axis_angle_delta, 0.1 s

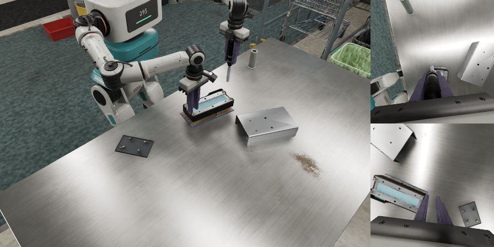R 520 -131 911, 0 0 -100, -13 -99 0, 22. L 515 178 994, 0 1 -100, 98 -18 0, 31. Base. Camera 1042 -913 1745, -41 58 -70, 81 59 1

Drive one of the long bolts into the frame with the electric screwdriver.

right position: 0.0 0.1 0.2; rotation: -0.35 -0.78 0.51 0.2
left position: 0.3 -2.9 -0.1; rotation: -0.98 -0.12 -0.15 0.4; gripper: 1.4
base: 0.0 0.0 0.0
